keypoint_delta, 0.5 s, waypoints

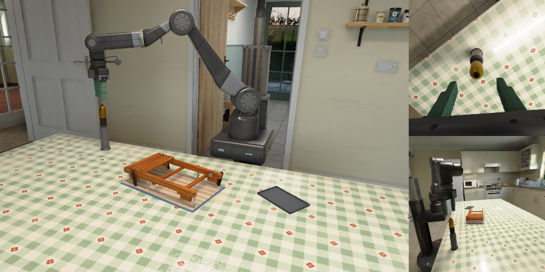R -456 245 1301, 0 100 0, 64 0 -77, 60. Base. Camera 504, 1 31 95, 100 -3 0

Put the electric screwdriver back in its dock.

done
